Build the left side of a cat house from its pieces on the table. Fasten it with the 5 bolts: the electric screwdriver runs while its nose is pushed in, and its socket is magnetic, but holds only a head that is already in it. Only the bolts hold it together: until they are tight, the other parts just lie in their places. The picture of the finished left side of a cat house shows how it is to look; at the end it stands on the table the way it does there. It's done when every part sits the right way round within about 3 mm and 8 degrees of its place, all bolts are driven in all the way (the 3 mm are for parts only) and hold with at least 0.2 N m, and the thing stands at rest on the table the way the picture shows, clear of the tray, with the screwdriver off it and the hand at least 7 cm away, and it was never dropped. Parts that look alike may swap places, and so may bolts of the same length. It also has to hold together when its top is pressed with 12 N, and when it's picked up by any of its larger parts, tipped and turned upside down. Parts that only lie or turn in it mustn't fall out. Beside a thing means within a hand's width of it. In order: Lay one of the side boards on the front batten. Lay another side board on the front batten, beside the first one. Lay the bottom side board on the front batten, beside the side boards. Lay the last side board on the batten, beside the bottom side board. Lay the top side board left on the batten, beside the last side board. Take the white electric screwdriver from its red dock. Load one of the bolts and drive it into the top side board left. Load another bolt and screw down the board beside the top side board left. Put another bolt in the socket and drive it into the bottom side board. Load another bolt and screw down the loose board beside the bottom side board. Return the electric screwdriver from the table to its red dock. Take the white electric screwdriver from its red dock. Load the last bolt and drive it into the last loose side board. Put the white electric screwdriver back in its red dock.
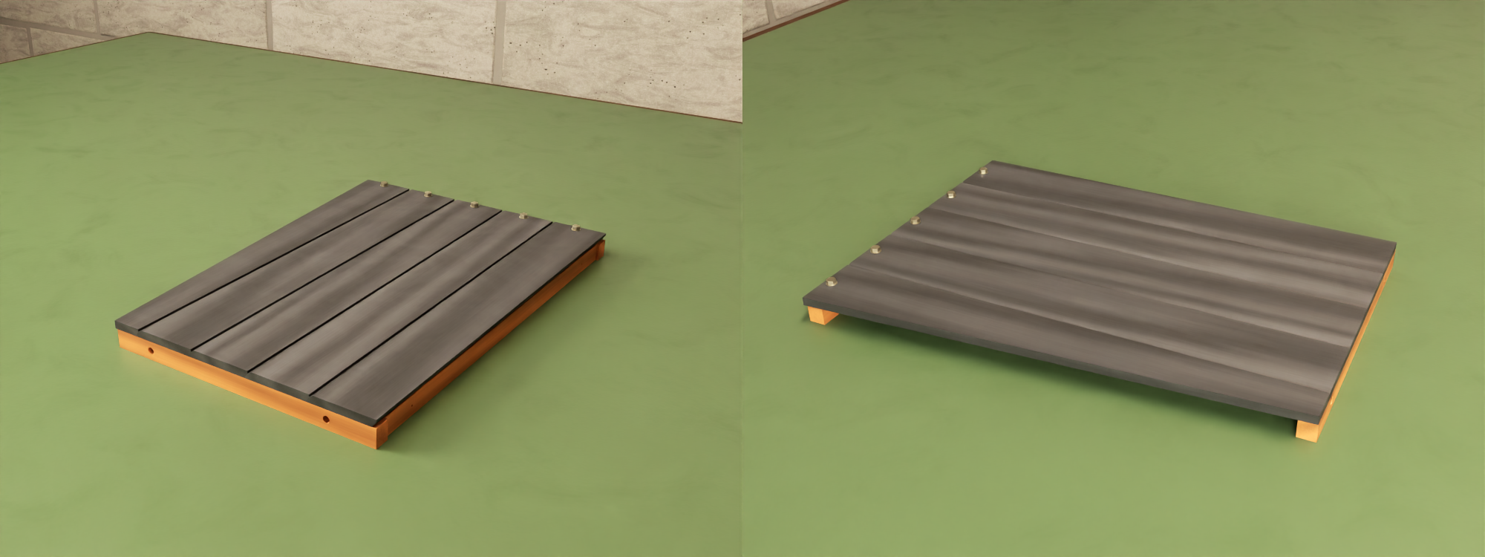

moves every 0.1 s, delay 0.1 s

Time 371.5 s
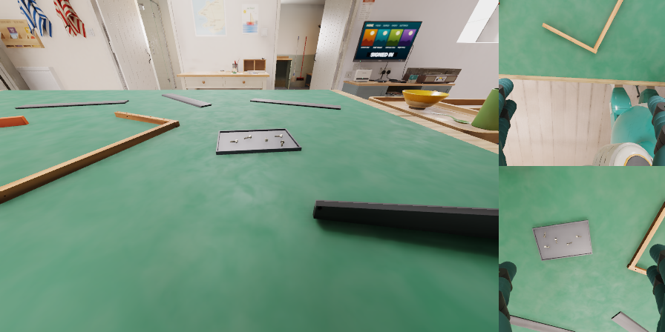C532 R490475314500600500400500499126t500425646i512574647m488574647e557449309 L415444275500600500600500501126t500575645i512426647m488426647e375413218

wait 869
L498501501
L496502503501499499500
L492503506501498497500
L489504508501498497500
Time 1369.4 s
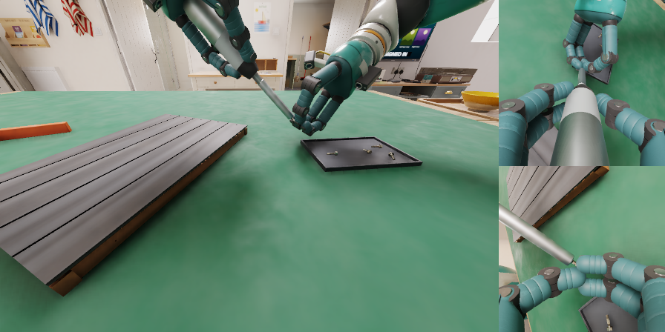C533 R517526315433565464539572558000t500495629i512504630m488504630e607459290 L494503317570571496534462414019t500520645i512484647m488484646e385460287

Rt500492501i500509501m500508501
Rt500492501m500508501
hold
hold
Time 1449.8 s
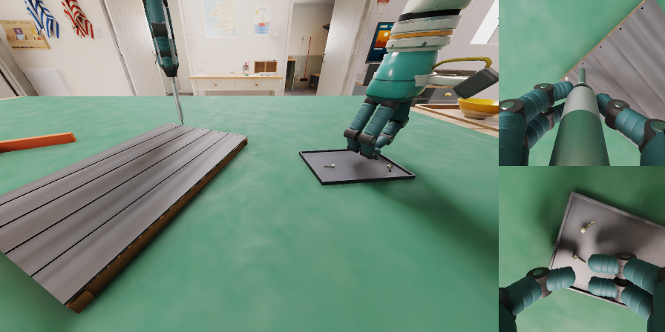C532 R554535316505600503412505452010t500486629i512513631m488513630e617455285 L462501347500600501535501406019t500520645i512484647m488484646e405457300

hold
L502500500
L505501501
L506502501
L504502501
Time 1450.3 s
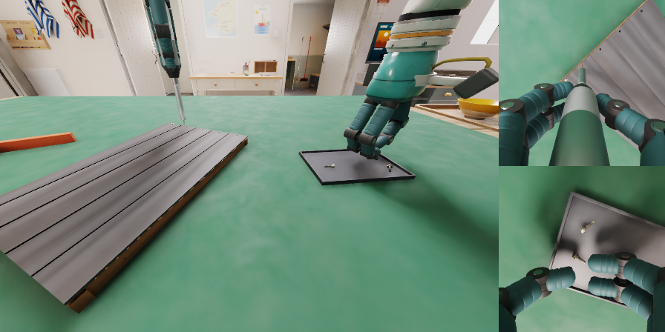C532 R554535316505600503412505452010t500486629i512513631m488513630e617455285 L463502347500600501535501406019t500520645i512484647m488484646e406458301

L502501501
L501501500
L501501499
L500502499
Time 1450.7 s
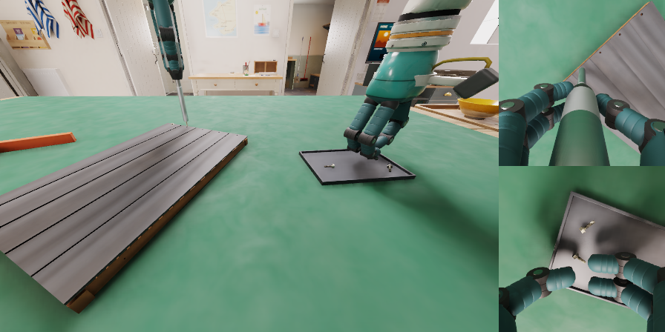C532 R554535316505600503412505452010t500486629i512513631m488513630e617455285 L464503347500600501535501406019t500520645i512484647m488484646e407458301

L500501500
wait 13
L500498500
L499497500
L499497500
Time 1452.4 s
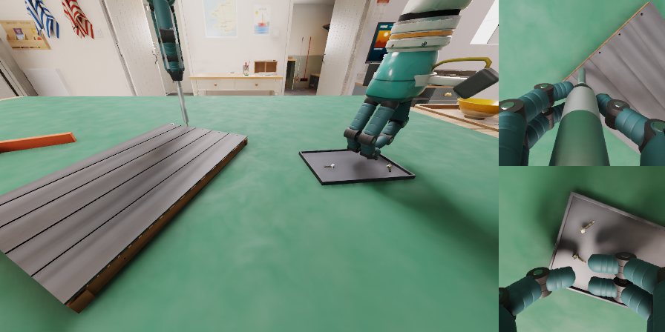C532 R554535316505600503412505452010t500486629i512513631m488513630e617455285 L464503347500600501535501406019t500520645i512484647m488484646e407458301

L499498500
hold
L500500500
L500501500
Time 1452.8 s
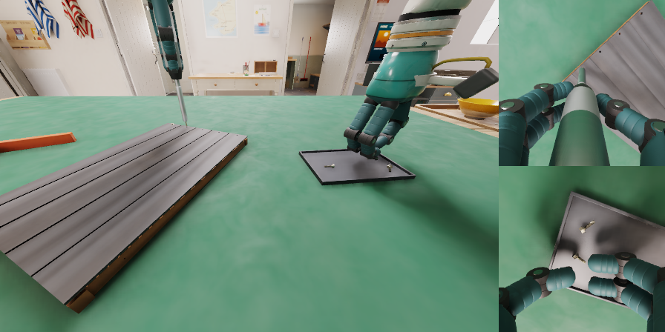C532 R554535316505600503412505452010t500486629i512513631m488513630e617455285 L464502347500600501535501406019t500520645i512484647m488484646e407458301

L500502500
hold
hold
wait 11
L500502500
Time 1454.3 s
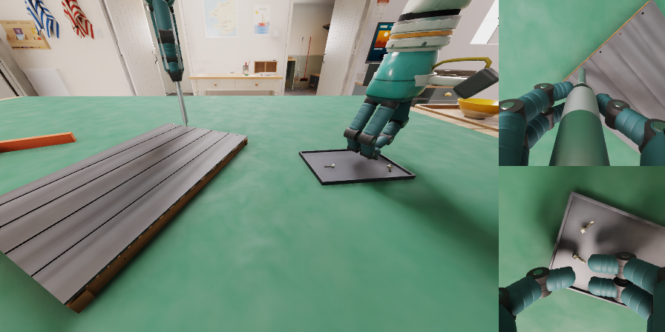C532 R554535316505600503412505452010t500486629i512513631m488513630e617455285 L464503347500600501535501406019t500520645i512484647m488484646e407458301

L500504500
L500505500
L500504500
L500504500
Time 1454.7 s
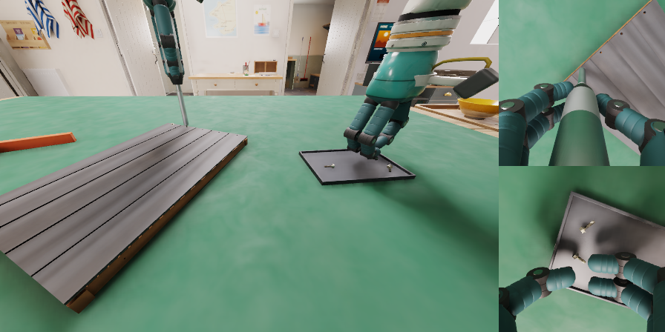C532 R554535316505600503412505452010t500486629i512513631m488513630e617455285 L464505347500600501535501406018t500520645i512484647m488484646e406459301

L500505500
Li500523489
L500504500
L500504500
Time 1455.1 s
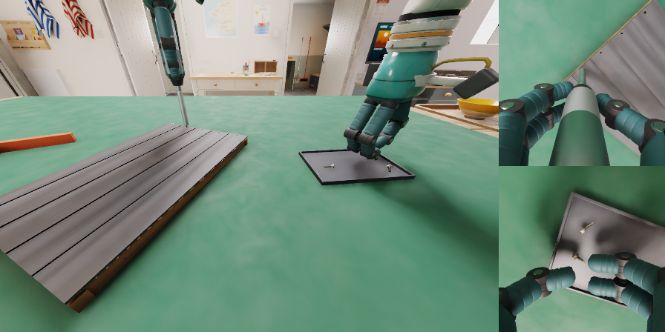C533 R554536315505600503412505452010t500486629i512513631m488513630e617457284 L464507346500600501535501406018t500520645i512484646m488484646e406461299

hold
L500505500
hold
hold
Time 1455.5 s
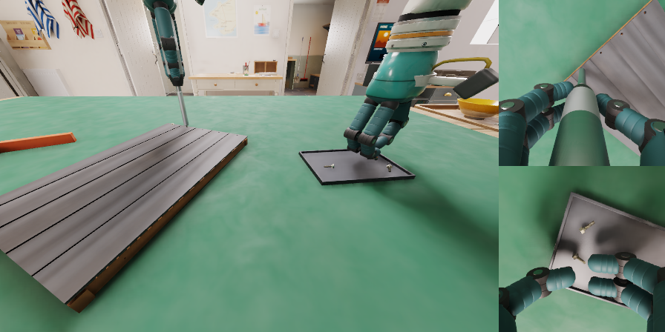C533 R554536315505600503412505452010t500486629i512513631m488513630e617457284 L464507346500600501535501406018t500520645i512484646m488484646e406461299

hold
hold
hold
hold
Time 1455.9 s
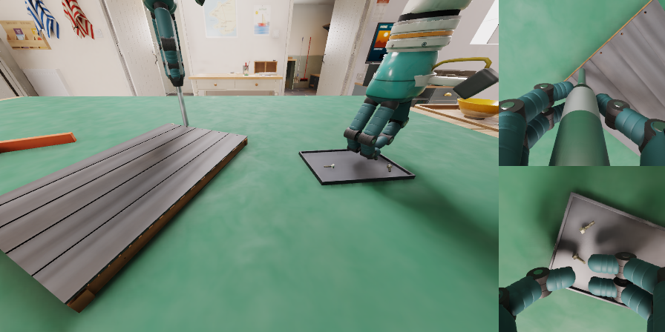C533 R554536315505600503412505452010t500486629i512513631m488513630e617457284 L464507346500600501535501406018t500520645i512484646m488484646e406461299

L500505500
hold
hold
hold
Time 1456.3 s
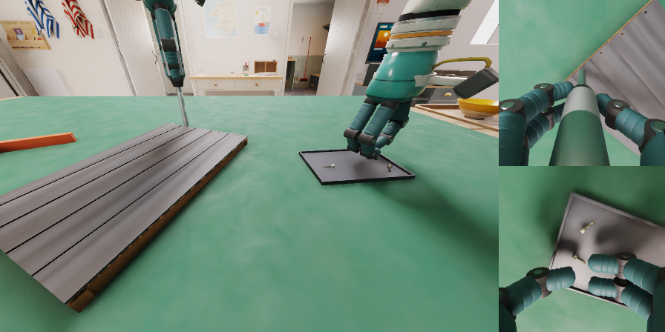C533 R554536315505600503412505452010t500486629i512513631m488513630e617457284 L464507346500600501535501406018t500520645i512484646m488484646e406461299

hold
hold
L500505500
hold
